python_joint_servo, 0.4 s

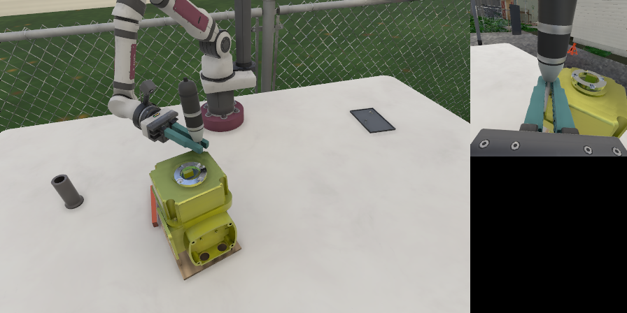R joints 50 43 115 52 100 -9, 408 -111 207, 71 69 -15, 69 -72 2, 10. Camera 866 -125 561, -74 15 -65, 22 97 -4
arm.servo_j([0.867, 0.748, 1.999, 0.907, 1.752, -0.162])
arm.gripper.move(0.010)

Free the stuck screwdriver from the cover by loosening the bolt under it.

arm.servo_j([0.845, 0.841, 1.757, 0.642, 1.915, -0.113])
arm.gripper.move(0.000)
